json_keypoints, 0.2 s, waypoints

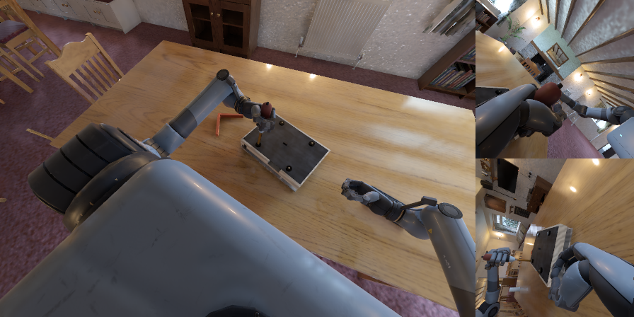R 446 -167 110, -50 86 8, 72 47 -51, 0, tips 17 39 107, 24 50 109, 6 44 72, -13 41 65. L 407 138 246, -77 -64 1, -64 77 -1, 0, tips 37 -58 105, 24 -37 70, 6 -36 70, -12 -32 64. Base. Head 35 62. Camera 102 37 650, 38 27 -88, 57 -82 0
{"right": {"points": [506.0, -269.9, 99.9, 438.3, -171.4, 114.8, 452.7, -162.1, 104.5], "thumb": [17.3, 38.6, 107.4], "index": [24.1, 49.5, 108.9], "middle": [5.6, 43.7, 72.2], "ring": [-13.2, 40.6, 65.1]}, "left": {"points": [499.4, 215.4, 245.0, 401.1, 145.9, 245.6, 413.9, 130.6, 245.8], "thumb": [37.5, -58.0, 104.8], "index": [24.1, -36.9, 70.2], "middle": [5.6, -35.8, 69.5], "ring": [-12.4, -32.0, 64.1]}, "base": [0.0, 0.0, 0.000], "head": [0.611, 1.086]}

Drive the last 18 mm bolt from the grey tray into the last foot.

{"right": {"points": [506.7, -269.1, 100.2, 439.1, -170.6, 115.1, 453.4, -161.2, 104.8], "thumb": [17.2, 39.0, 107.3], "index": [24.2, 49.2, 108.8], "middle": [5.6, 43.7, 71.7], "ring": [-13.2, 40.6, 65.2]}, "left": {"points": [497.9, 214.0, 239.5, 399.4, 144.8, 241.6, 412.3, 129.4, 241.8], "thumb": [37.1, -60.3, 104.0], "index": [25.0, -45.4, 56.0], "middle": [7.6, -43.8, 58.6], "ring": [-13.4, -41.4, 54.9]}, "head": [0.609, 1.086]}
